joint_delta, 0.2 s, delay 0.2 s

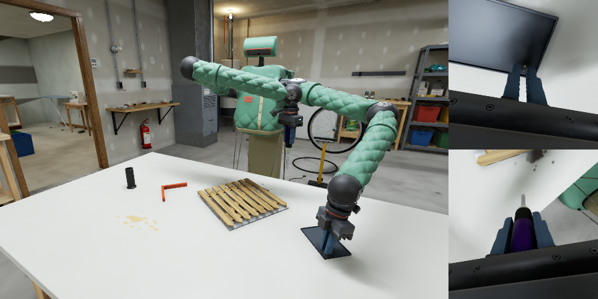R joints 104 -4 -101 100 -78 75 -44, 536 329 268, -2 2 -100, -56 -83 0, 30. L joints 77 57 -96 73 -89 65 146, 880 551 23, 8 -9 -99, 77 64 0, 11. Torso joints 686. Base. Camera 1536 540 539, -83 -46 -31, -48 88 0

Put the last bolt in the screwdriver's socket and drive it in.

R500500500500500500500490 L496498501495503496495500 B500500500
